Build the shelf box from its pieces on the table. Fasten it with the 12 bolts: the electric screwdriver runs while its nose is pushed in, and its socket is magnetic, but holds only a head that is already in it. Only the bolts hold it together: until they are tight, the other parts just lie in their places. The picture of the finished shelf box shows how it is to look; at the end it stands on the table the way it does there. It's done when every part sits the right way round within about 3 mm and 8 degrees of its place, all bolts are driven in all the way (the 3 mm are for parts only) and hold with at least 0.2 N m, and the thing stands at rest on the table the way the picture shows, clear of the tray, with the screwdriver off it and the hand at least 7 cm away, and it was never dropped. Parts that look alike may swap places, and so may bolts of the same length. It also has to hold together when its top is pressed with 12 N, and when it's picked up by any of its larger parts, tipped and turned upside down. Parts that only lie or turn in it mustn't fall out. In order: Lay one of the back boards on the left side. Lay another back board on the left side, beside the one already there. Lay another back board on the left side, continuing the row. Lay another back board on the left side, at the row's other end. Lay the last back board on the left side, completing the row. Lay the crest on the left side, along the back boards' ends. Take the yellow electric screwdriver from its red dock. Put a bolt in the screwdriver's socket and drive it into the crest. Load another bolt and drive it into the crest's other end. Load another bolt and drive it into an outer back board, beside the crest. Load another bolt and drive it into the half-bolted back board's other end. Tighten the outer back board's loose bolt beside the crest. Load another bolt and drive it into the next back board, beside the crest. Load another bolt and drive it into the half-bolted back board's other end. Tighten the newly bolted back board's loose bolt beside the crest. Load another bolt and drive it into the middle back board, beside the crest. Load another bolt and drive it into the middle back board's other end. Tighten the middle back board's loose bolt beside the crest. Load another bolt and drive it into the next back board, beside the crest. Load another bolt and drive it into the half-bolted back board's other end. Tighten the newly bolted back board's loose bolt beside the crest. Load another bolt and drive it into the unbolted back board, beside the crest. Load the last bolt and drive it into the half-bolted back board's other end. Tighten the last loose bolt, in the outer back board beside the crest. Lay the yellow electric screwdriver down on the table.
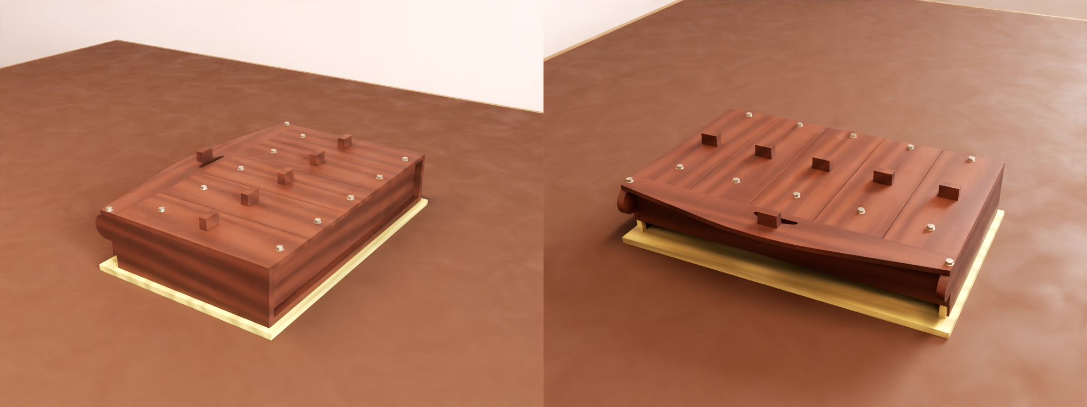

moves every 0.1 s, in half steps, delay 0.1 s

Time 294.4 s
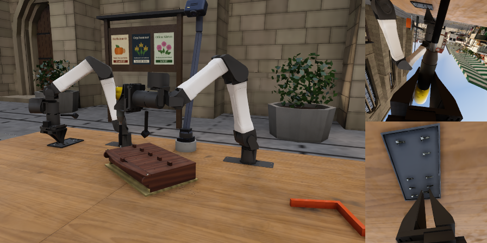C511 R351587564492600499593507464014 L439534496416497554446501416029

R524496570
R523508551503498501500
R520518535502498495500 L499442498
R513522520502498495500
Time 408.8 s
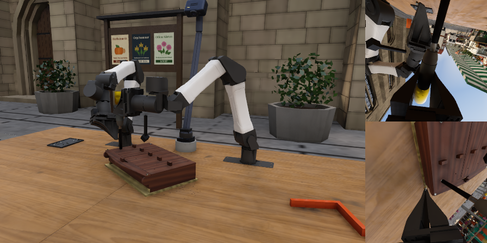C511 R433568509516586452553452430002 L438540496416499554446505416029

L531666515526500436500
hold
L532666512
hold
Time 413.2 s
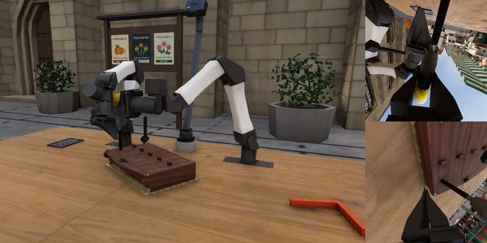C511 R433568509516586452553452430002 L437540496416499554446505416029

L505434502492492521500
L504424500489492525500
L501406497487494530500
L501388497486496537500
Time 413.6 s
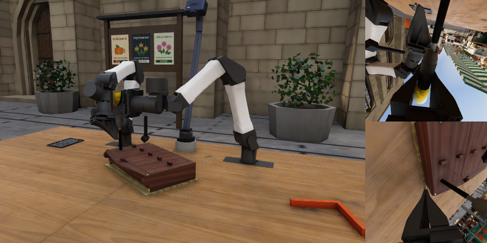C511 R433568509516586452553452430002 L437539495415498552448505415029

L504368498482496543500
L504358498481496547500
L504350500480496550500
L504346500479496551500
L504340500478496554500
L504336500478496555500
L505332502477496556500
L505336502477496556500
L505354502
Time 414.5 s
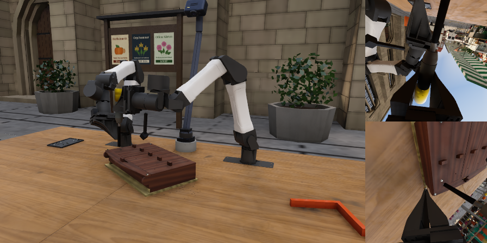C511 R433568509516586452553452430002 L437534495415494552448499414029

L505374502
hold
L508400503486498532500
L511406506488500527500
L517412508489500525500
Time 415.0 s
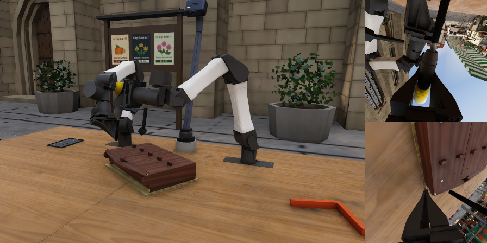C511 R433568509516586452553452430002 L438529495415491552448495415029

L522418510489502520500
L525422511490502517500
hold
hold
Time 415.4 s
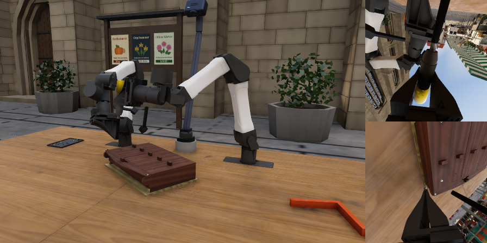C511 R433568509516586452553452430002 L439527496415491552448495415029

hold
hold
hold
L511438506491502519500
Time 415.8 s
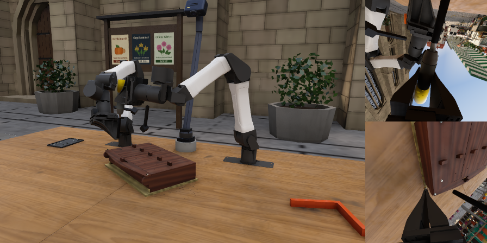C511 R433568509516586452553452430002 L439527496415491552448495415029

hold
hold
hold
hold
L511438506
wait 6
R499496498499500498500 L508436503492500521500
R500488485496508491500 L492430482498490525500
R499476468494518481500 L474420455505476531500
R491470449495536463500 L460408428516460537500
R478466431497554449500 L446400401526448543500
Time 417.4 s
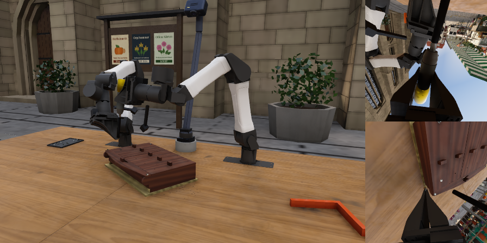C511 R433568508517586452550450429002 L439526495414490550450497414029

R459460416498570435500 L442400377539438549500
R444458407500580426500 L444396358547432553500
R429458407501586417500 L455398358549434557500
R420458406502588410500 L467398366547440558500
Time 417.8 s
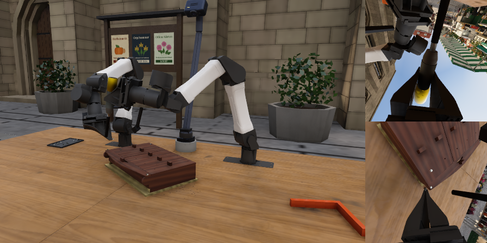C511 R427567500524583449512446417002 L431525482406478526472509405029

R422460407502582405500 L481408386538452556500
R434462409503574403500 L488424407530464548500
R453468407504562400500 L494438431518474540500
R468472407508552398500 L496448451510484533500
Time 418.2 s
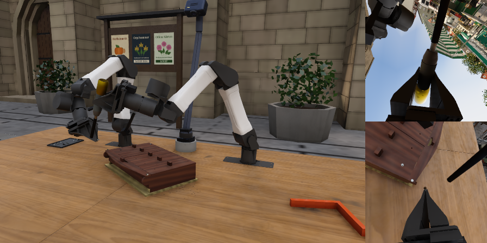C511 R416566490535574443459457419002 L425525469406466500491525404029

R479482413510542404500 L499448468
R483488422512532414500 L501442478499492527500
R486492438509524435500 L505434482
R489494455504516455500 L506426484
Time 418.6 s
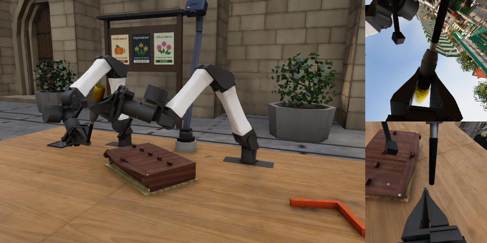C511 R414567481552561440432487428002 L424529465406466495494531405029

R491492469501508473500
R493490479
L507424486492496527500
hold
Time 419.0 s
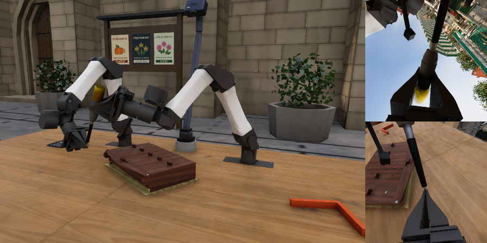C511 R413568478557556440428499431002 L424529465406465494495531405029

hold
hold
R495490489497500497500 L508428488
hold
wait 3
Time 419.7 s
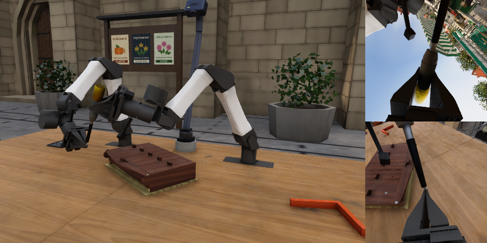C511 R413567477557556440428498431002 L424529465407465494495530405029

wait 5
R498490495 L508426492
R498486501497502493500 L512422501491498524500
R498484505498502490500 L514420507491500524500
R499482507497502488500
R501482506497502488500
hold
hold
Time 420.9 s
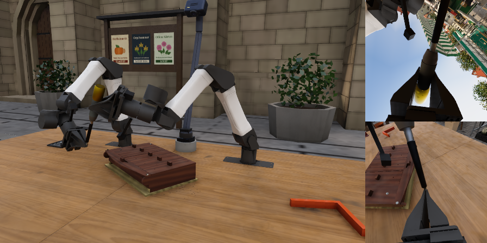C511 R413566478557555439427499431002 L424529465407465494494530405029

hold
hold
hold
hold
hold
hold
R502490504
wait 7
R503488501498500495500
R505486498496498495500 L513420505
R505486498494498496500
R505484498493498494500 L513422505
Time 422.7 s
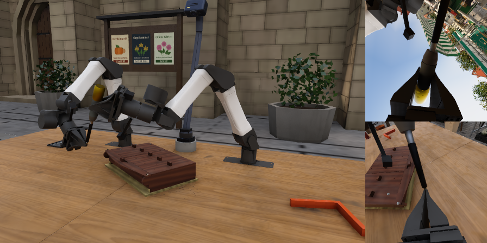C511 R413566478558553439427500431002 L424528465407465494494530405029

R505480498491498495500 L512432508492500521500
R507476495490498493500 L508446509494502516500
R507472495488498492500 L505460511494502511500
R506468493486498493500 L503472512497504508500
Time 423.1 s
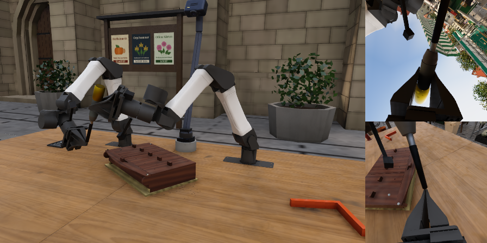C511 R413565478559552438428500431002 L424529466406465495494530405029

R499466492484498494500 L503474512
R492464491481500497500 L502474510
R489464490
hold
R491464489481500497500
hold
hold
L504474509496502506500
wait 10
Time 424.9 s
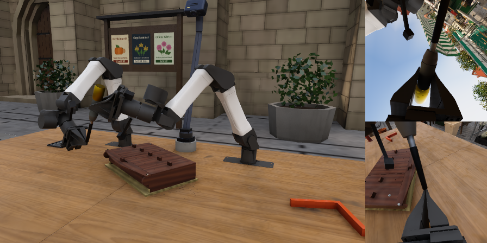C511 R413564478559551438428500431002 L424529466406465495494530405029

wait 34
R492468491482500499514
R492468491482500499510
R492472491485500500500
hold
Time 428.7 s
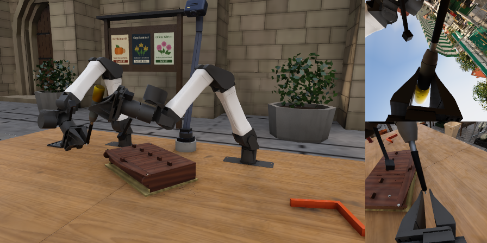C511 R413564477560549437428499431012 L424529466406466495494531405029

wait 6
R492476492 L507460510496504511500
R493482494492502501500 L517426510493504518500
R495488498496502502500 L526392508491504524500
R496502502498500501500 L531382511486504523500
R498514505499498503500 L536380517479508518500
R493526510500496511500 L547394532469516509500
R488536516497494523505 L558412549459528501500
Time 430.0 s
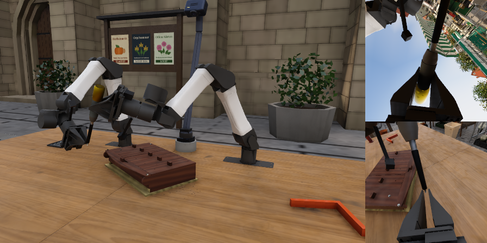C511 R413564477560549437428498431012 L424528465406467495495530405029

R469530524489488544500 L577432567448538492500
R452524534481482567500 L592458580442546486500
R430520548476474589500 L607478590438552483500
R412514558472468606503 L614486596439556485500
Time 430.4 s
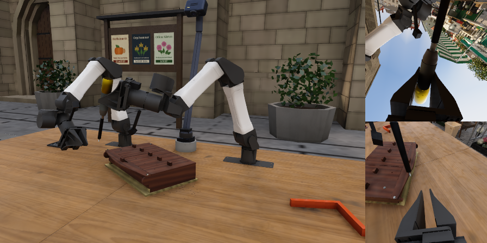C511 R409567480554555436432483429017 L432524472404475514482515403029

R400508566473460617500 L608486588446552491500
R395508574479456621500 L592486571457544497500
R396516583489454614500 L566498545471532498500
R400530590498452606500 L540516522481520497500
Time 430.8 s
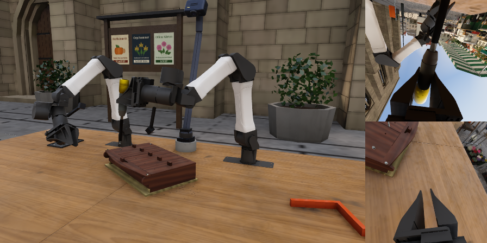C511 R396568487533567434457448426020 L445527483408490539461499408029

R400548601511450594500 L519530505491510495500
R400560610518446586504 L508532494496504495500
R398560617525444581500 L502522490
R399558623531442576497 L499512487496500502500
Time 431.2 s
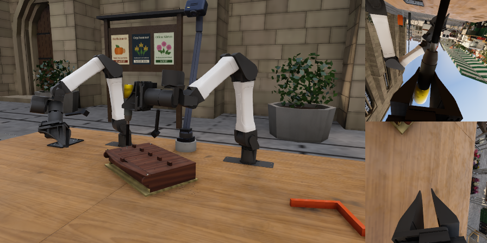C511 R382573500514578439495439421024 L448532485411496545455500411029

R403556628534440568500 L499508487
R408552634538438562500 L500502489
R410544642543434558500
R411538650546432554500
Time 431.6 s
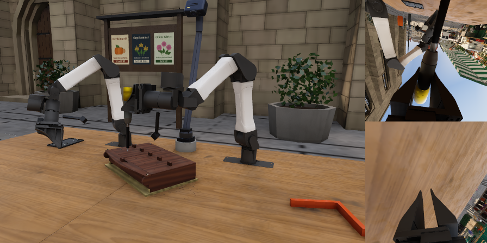C511 R369580515500587451530453417021 L448534484411497545455501411029

R414530658548428549500
R418520661552426543500
R424512660553426536500
R429504658552426529500
